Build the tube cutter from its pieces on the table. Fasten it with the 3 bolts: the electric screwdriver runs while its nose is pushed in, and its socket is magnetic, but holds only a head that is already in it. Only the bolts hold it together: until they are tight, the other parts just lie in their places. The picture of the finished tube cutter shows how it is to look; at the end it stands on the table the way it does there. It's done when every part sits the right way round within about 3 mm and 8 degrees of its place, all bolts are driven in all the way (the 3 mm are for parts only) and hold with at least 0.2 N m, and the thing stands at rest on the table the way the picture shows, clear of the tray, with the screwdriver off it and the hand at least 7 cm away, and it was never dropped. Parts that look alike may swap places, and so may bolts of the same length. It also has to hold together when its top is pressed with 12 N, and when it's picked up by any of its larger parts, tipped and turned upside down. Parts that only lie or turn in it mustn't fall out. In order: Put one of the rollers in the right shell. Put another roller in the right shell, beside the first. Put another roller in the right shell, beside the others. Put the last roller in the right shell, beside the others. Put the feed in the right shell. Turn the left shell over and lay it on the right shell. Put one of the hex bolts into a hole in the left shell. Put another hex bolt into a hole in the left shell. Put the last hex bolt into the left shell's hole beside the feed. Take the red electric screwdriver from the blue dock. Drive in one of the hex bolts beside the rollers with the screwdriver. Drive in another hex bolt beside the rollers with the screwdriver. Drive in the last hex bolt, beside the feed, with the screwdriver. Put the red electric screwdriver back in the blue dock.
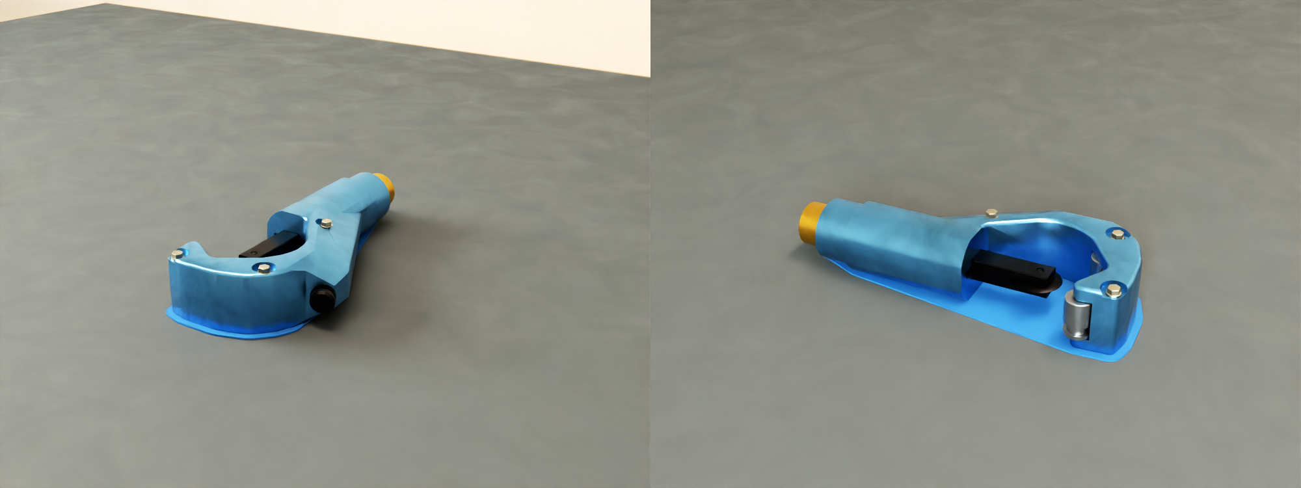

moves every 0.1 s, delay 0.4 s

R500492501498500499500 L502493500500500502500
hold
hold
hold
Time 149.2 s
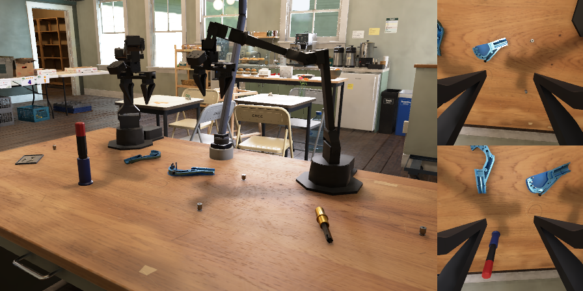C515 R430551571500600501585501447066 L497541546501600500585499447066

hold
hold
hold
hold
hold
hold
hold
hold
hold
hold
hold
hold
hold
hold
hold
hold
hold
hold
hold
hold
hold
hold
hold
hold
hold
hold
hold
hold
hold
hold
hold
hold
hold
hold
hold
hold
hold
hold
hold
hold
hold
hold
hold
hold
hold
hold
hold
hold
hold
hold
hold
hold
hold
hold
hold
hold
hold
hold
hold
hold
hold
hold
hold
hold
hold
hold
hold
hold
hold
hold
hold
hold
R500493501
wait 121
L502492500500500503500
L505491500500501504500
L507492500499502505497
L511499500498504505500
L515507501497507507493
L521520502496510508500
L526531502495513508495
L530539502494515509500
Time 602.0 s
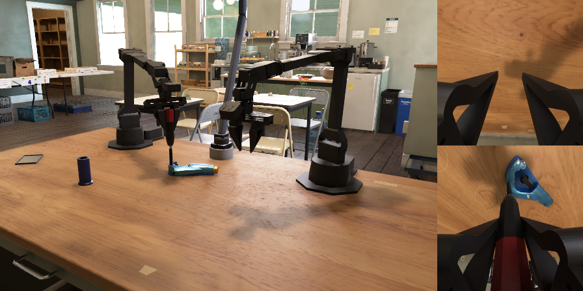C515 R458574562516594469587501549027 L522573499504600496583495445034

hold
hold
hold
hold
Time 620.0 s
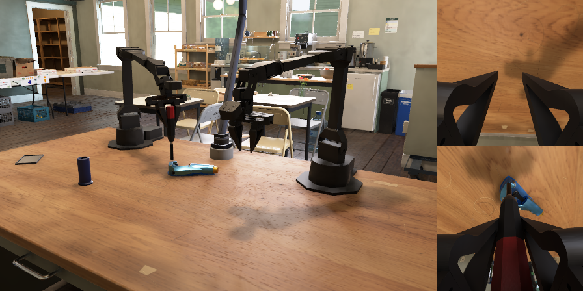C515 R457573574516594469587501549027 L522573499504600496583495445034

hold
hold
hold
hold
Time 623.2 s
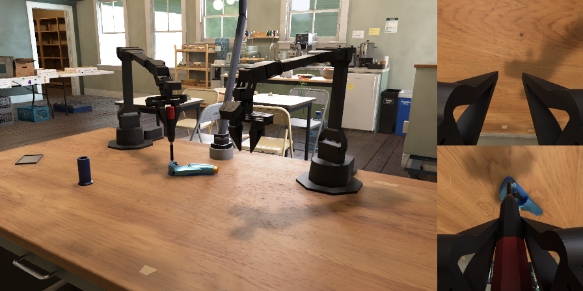C515 R457573574516594469587501549027 L522573499504600496583495445034

R499506500
hold
hold
hold
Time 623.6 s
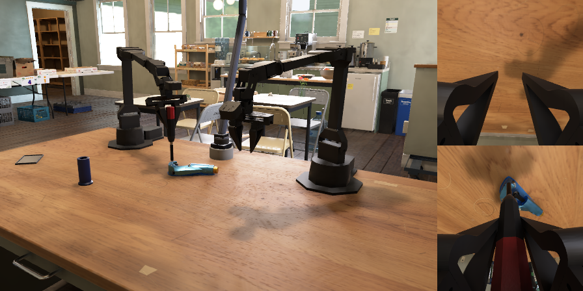C515 R457573574516594469587501549027 L522573499504600496583495445034

hold
hold
hold
R499506500
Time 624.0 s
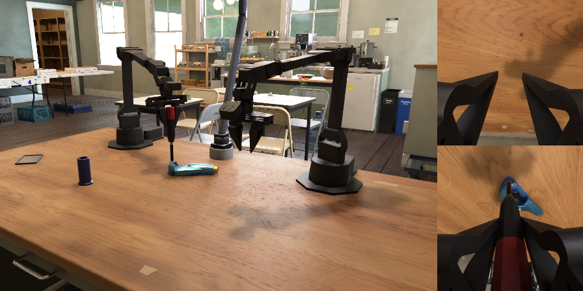C515 R457574574516594469587501549027 L522573499504600496583495445034

hold
R499506499
hold
hold
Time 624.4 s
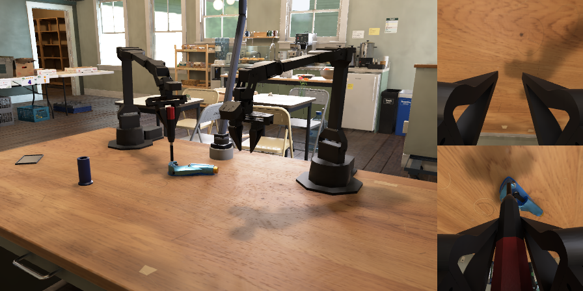C515 R457574574516594469587501549027 L522573499504600496583495445034

hold
hold
hold
R498505499
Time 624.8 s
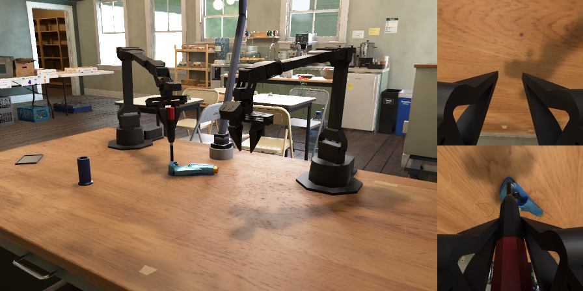C515 R457574574516594469587501549027 L522573499504600496583495445034

hold
R498505500
hold
R498505500
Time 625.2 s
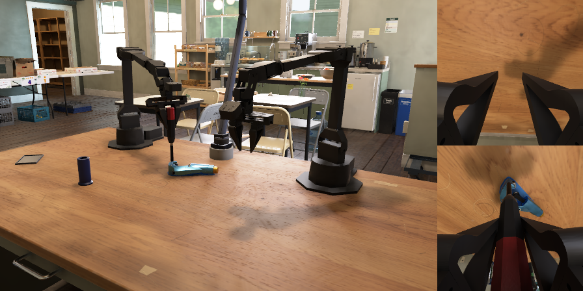C515 R457574574516594469587501549027 L522573499504600496583495445034

R498505500
hold
hold
hold
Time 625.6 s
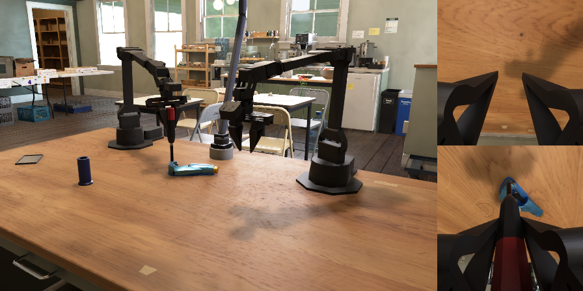C515 R457574574516594469587501549027 L522573499504600496583495445034

hold
hold
hold
hold
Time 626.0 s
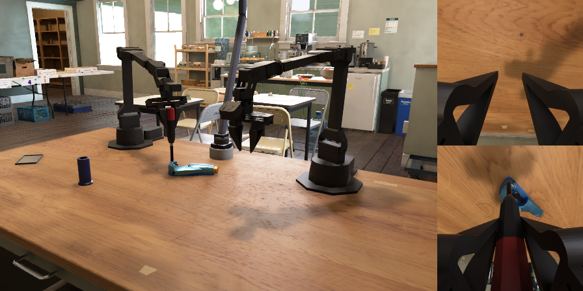C515 R457574574516594469587501549027 L522573499504600496583495445034

hold
hold
hold
hold
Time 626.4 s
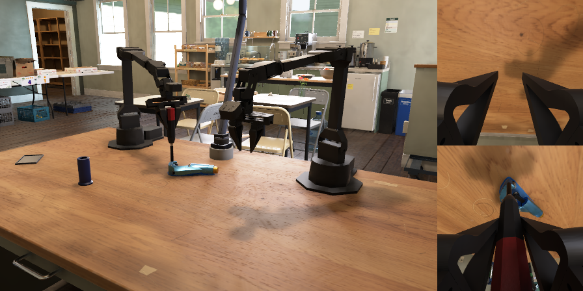C515 R457575574516594469587502549028 L522573499504600496583495445034

hold
hold
hold
hold
hold
hold
hold
hold
hold
hold
hold
hold
hold
hold
hold
hold
R498504499
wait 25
R498502499500501500500
R499497498499501500500
R500490498498500499500
R500481498496500498500
R500475498495500497500
R500473497494499497500
R501473497
R501471497
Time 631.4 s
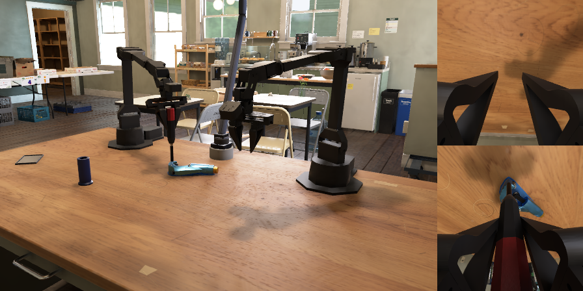C515 R457575574516594469587501548028 L522573499504600496583495445034

R502468497
R502466498
R503468497
R506473496496499497500
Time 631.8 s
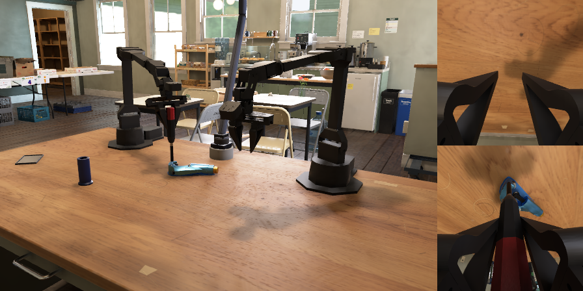C515 R457574574516594469587501549028 L522573499504600496583495445034

R510476493497498498500
R515477489498497498500
R521480485498496498500
R526484481498496498500
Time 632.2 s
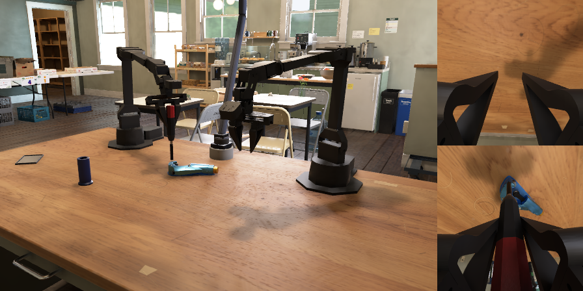C515 R457572574515594469587502549028 L522573499504600496583495445034

R530485478498495498500
R532486476498495499500
R532488477498494499500
R529489479498495498500
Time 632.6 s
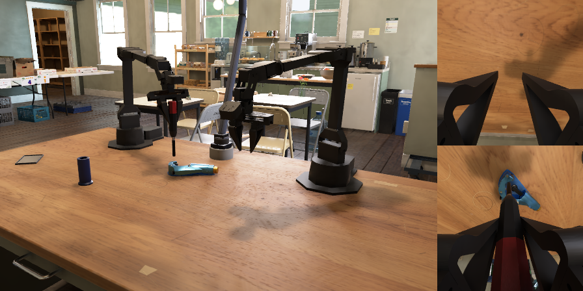C515 R460568572516594469586502550028 L522573499504600496583495445034

R525491482498496498500
R519492486498497498500
R513494491
R508496496
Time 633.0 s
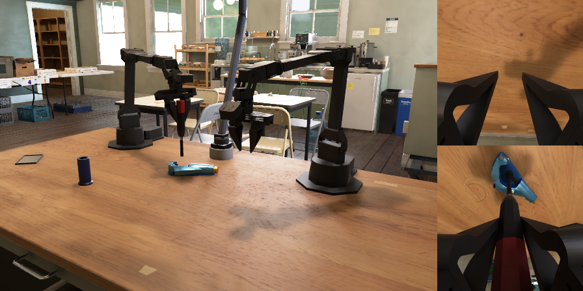C515 R469566565518594470584502555028 L522573499504600496583495445034

R504496499499499499500
R503494499
hold
hold
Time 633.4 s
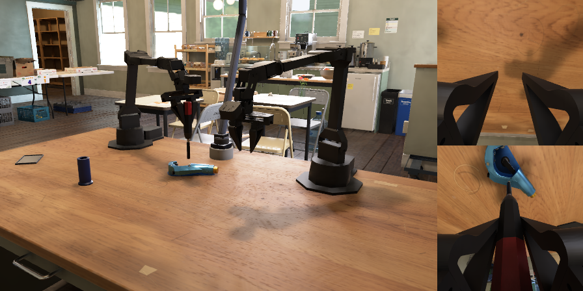C515 R475567560519594471582501558028 L522573499504600496583495445034

hold
hold
hold
hold
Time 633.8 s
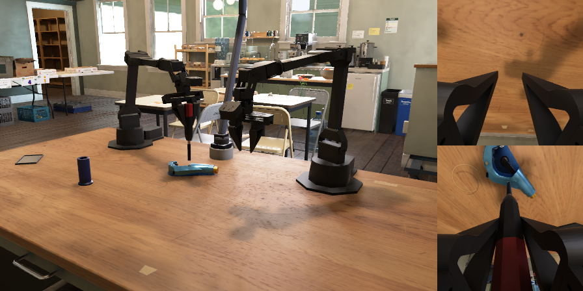C515 R475569560519594471581501558028 L522573499504600496583495445034

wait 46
R501489500
R499481500496500497500
R497474501494500495500
hold
R496475501493500495500
R497474501
R498478500
R499486499496500497500
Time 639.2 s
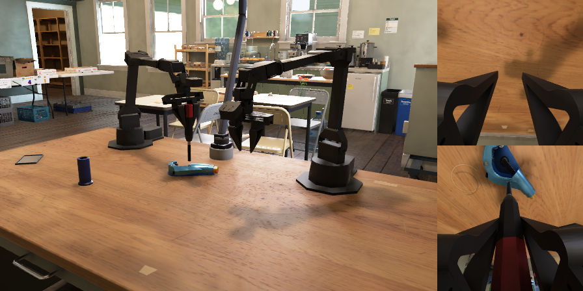C515 R475570560519594472581501558028 L522573499504600496583495445034

R499494498498500498500
R499497498
R500499498499500499500
R500500498
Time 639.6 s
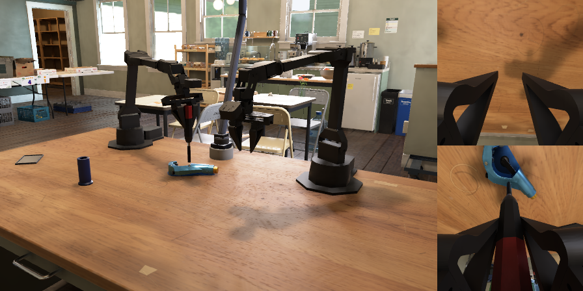C515 R475571560520594471581501558028 L522573499504600496583495445034

R500500499
R500500499
R500500499499500500500
R500500500500500500500
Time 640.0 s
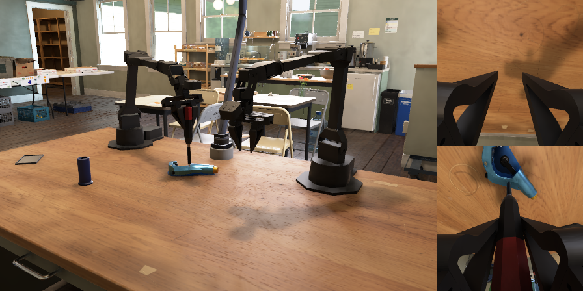C515 R475572560520593471581501558028 L522573499504600496583495445034

R500501500
R500502500
hold
hold
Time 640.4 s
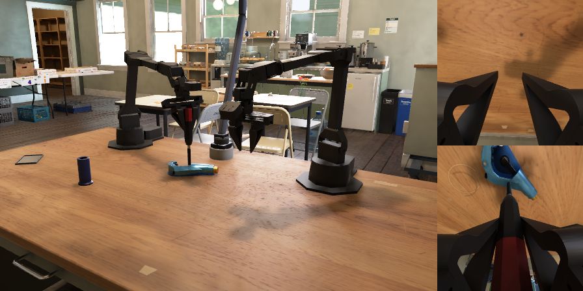C515 R475573560520593471581501558028 L522573499504600496583495445034

hold
R500503500
hold
hold
R500503500
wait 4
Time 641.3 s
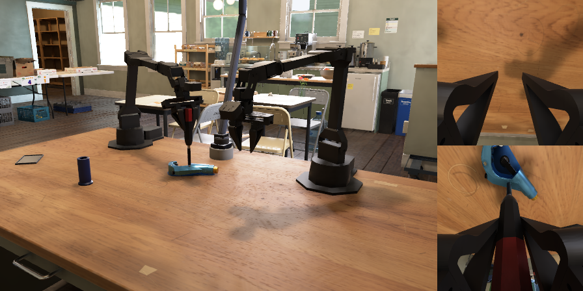C515 R475573560520593471581501558028 L522573499504600496583495445034

R500503500
hold
hold
hold
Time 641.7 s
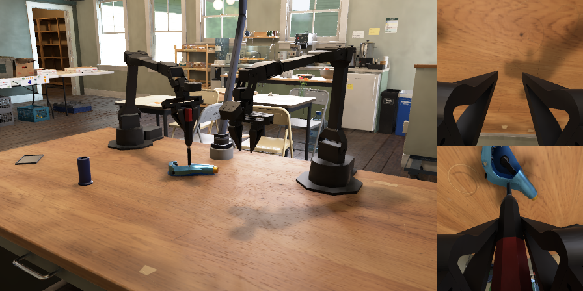C515 R475573560520593471581501558028 L522573499504600496583495445034

hold
hold
hold
hold
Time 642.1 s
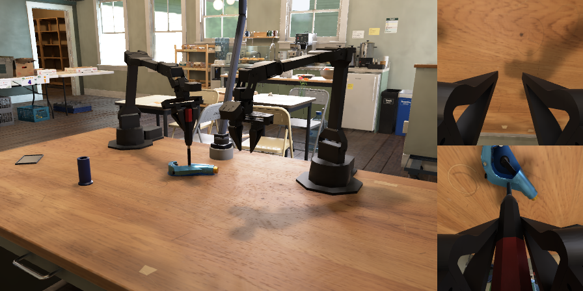C515 R475573560520593471581501558028 L522573499504600496583495445034

hold
hold
hold
hold
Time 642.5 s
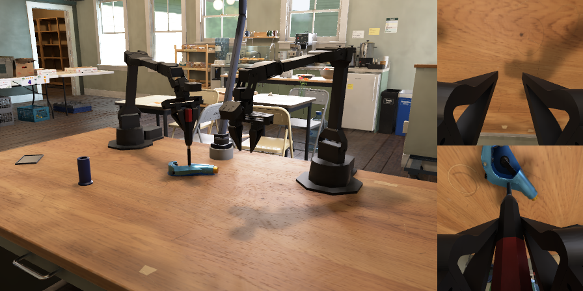C515 R475573560520593471581501558028 L522573499504600496583495445034

hold
hold
hold
hold
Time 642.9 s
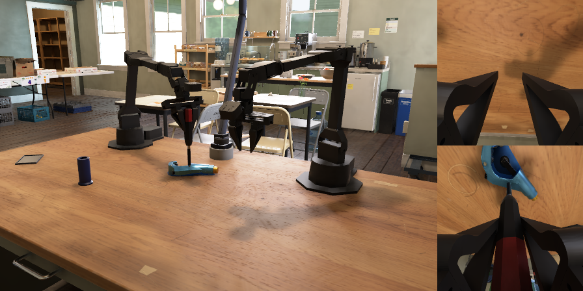C515 R475573560520593471581501558028 L522573499504600496583495445034

hold
R500503500
hold
hold
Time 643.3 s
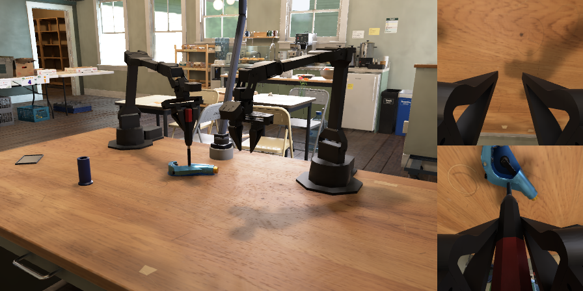C515 R475573560520593471581501558028 L522573499504600496583495445034

R500503499
R500503500
hold
hold
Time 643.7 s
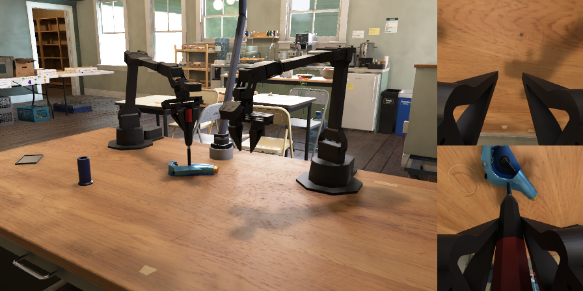C515 R475573560520593471581501558028 L522573499504600496583495445034

R500503500
R500504500
hold
hold
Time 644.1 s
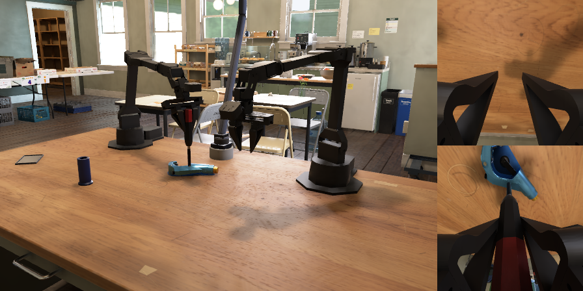C515 R475573560520593471581501558028 L522573499504600496583495445034

hold
hold
hold
hold
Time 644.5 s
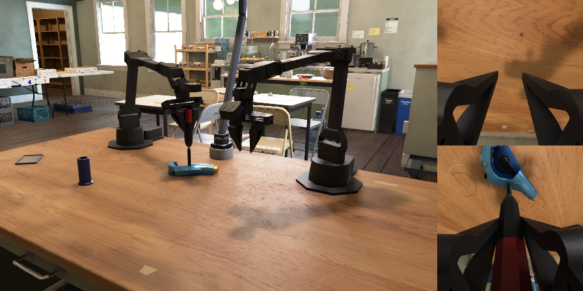C515 R475574560520593471581501558028 L522573499504600496583495445034

hold
hold
R500504500
hold
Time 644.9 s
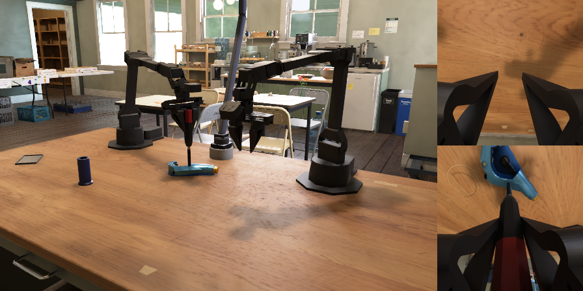C515 R475574560520593471581501558028 L522573499504600496583495445034

hold
hold
hold
R499503500
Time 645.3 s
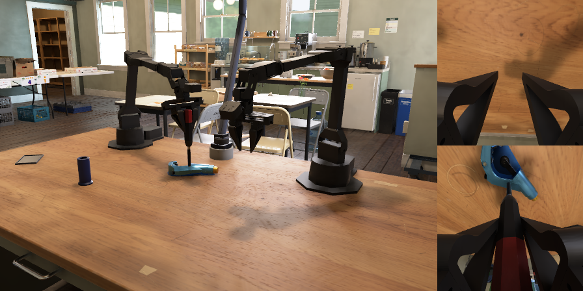C515 R475574560520593471581501558028 L522573499504600496583495445034

hold
hold
hold
hold
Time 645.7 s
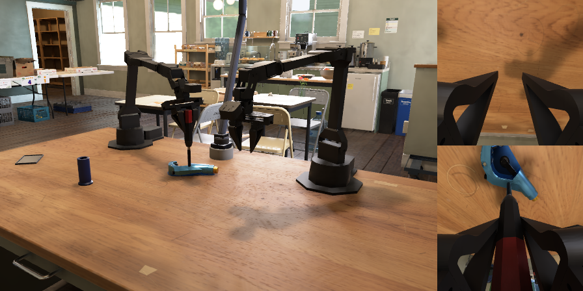C515 R475574560520593471581501558028 L522573499504600496583495445034

hold
R499503500
hold
hold
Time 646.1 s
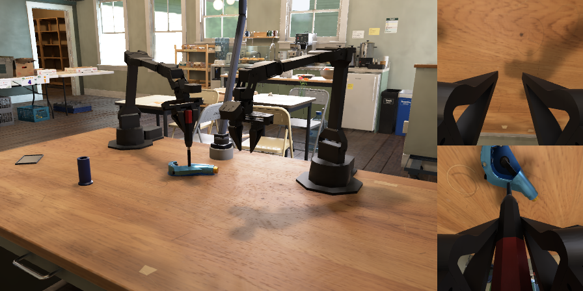C515 R475574560520593471581501558028 L522573499504600496583495445034

R499503500
hold
hold
R499503500
